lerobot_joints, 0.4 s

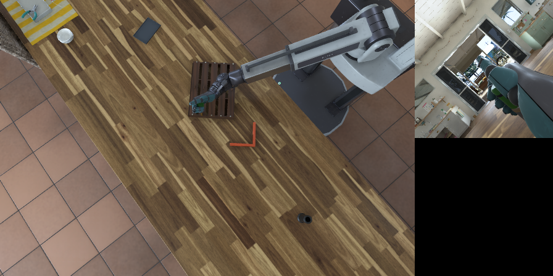R joints 26 70 194 124 -47 -43, 831 -195 223, 66 75 8, 74 -66 15, 0, tips 66 95 79, 21 37 77, 5 34 74, -11 33 74, -28 38 74. Torso joints 663. Base. Camera 1005 122 1434, -11 -17 -98, -79 61 -2
{"j1.pos": 25.5, "j2.pos": 70.1, "j3.pos": 194.2, "j4.pos": 124.4, "j5.pos": -46.9, "j6.pos": -42.5, "grip.pos": 0, "thumb_x.pos": 66.1, "thumb_y.pos": 94.8, "thumb_z.pos": 79.4, "index_x.pos": 21.3, "index_y.pos": 37.1, "index_z.pos": 76.7, "middle_x.pos": 5.0, "middle_y.pos": 33.5, "middle_z.pos": 74.3, "ring_x.pos": -10.7, "ring_y.pos": 33.3, "ring_z.pos": 73.6, "little_x.pos": -27.7, "little_y.pos": 38.5, "little_z.pos": 74.1, "t1.pos": 663.4, "forward.pos": 0.0, "left.pos": 0.0, "turn_left.pos": 0.0}

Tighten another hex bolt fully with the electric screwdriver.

{"j1.pos": 25.5, "j2.pos": 69.8, "j3.pos": 195.6, "j4.pos": 125.1, "j5.pos": -47.2, "j6.pos": -42.9, "grip.pos": 0, "thumb_x.pos": 63.9, "thumb_y.pos": 95.9, "thumb_z.pos": 79.5, "index_x.pos": 21.8, "index_y.pos": 36.9, "index_z.pos": 70.5, "middle_x.pos": 5.1, "middle_y.pos": 34.5, "middle_z.pos": 66.3, "ring_x.pos": -10.8, "ring_y.pos": 33.5, "ring_z.pos": 66.8, "little_x.pos": -27.7, "little_y.pos": 37.9, "little_z.pos": 72.2, "t1.pos": 663.2, "forward.pos": 0.0, "left.pos": 0.0, "turn_left.pos": 0.0}
